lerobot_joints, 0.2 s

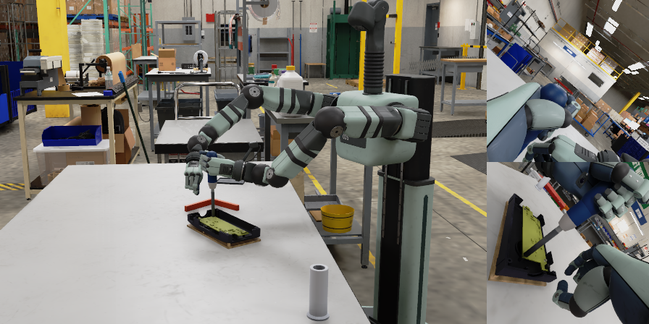R joints 106 22 26 63 -26 -27 -63, 654 -109 85, 16 28 -95, 47 82 32, 4, tips 14 27 90, 15 51 91, 6 36 63, -9 33 55. L joints 100 2 29 78 -50 48 19, 641 -89 213, 33 -93 13, -93 -35 -12, 0, tips 30 -54 86, 16 -29 64, 5 -27 62, -7 -24 57. Torso joints 643. Base. Camera 1300 1561 589, -43 -88 -22, -90 44 -1
{"right_j1.pos": 105.8, "right_j2.pos": 21.8, "right_j3.pos": 26.0, "right_j4.pos": 63.3, "right_j5.pos": -26.1, "right_j6.pos": -26.6, "right_j7.pos": -62.8, "right_grip.pos": 5, "right_thumb_x.pos": 14.4, "right_thumb_y.pos": 27.2, "right_thumb_z.pos": 90.3, "right_index_x.pos": 15.1, "right_index_y.pos": 51.2, "right_index_z.pos": 91.2, "right_middle_x.pos": 5.7, "right_middle_y.pos": 36.2, "right_middle_z.pos": 62.6, "right_ring_x.pos": -8.6, "right_ring_y.pos": 33.5, "right_ring_z.pos": 55.1, "left_j1.pos": 100.4, "left_j2.pos": 2.3, "left_j3.pos": 29.5, "left_j4.pos": 77.8, "left_j5.pos": -49.8, "left_j6.pos": 48.4, "left_j7.pos": 19.1, "left_grip.pos": 0, "left_thumb_x.pos": 30.4, "left_thumb_y.pos": -54.3, "left_thumb_z.pos": 86.2, "left_index_x.pos": 16.3, "left_index_y.pos": -29.1, "left_index_z.pos": 63.6, "left_middle_x.pos": 4.7, "left_middle_y.pos": -27.0, "left_middle_z.pos": 61.7, "left_ring_x.pos": -7.0, "left_ring_y.pos": -23.6, "left_ring_z.pos": 57.4, "t1.pos": 643.2, "forward.pos": 0.0, "left.pos": 0.0, "turn_left.pos": 0.0}

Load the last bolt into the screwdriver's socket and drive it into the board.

{"right_j1.pos": 105.7, "right_j2.pos": 21.8, "right_j3.pos": 26.1, "right_j4.pos": 63.1, "right_j5.pos": -26.1, "right_j6.pos": -26.7, "right_j7.pos": -62.7, "right_grip.pos": 5, "right_thumb_x.pos": 14.5, "right_thumb_y.pos": 27.0, "right_thumb_z.pos": 90.3, "right_index_x.pos": 15.2, "right_index_y.pos": 50.3, "right_index_z.pos": 91.2, "right_middle_x.pos": 5.7, "right_middle_y.pos": 36.2, "right_middle_z.pos": 62.2, "right_ring_x.pos": -8.7, "right_ring_y.pos": 34.0, "right_ring_z.pos": 54.3, "left_j1.pos": 99.6, "left_j2.pos": 2.0, "left_j3.pos": 29.2, "left_j4.pos": 77.0, "left_j5.pos": -50.9, "left_j6.pos": 48.5, "left_j7.pos": 19.0, "left_grip.pos": 0, "left_thumb_x.pos": 27.7, "left_thumb_y.pos": -63.8, "left_thumb_z.pos": 80.2, "left_index_x.pos": 16.5, "left_index_y.pos": -36.0, "left_index_z.pos": 41.6, "left_middle_x.pos": 3.7, "left_middle_y.pos": -37.0, "left_middle_z.pos": 45.7, "left_ring_x.pos": -9.1, "left_ring_y.pos": -37.7, "left_ring_z.pos": 44.0, "t1.pos": 642.9, "forward.pos": 0.0, "left.pos": 0.1, "turn_left.pos": 0.0}
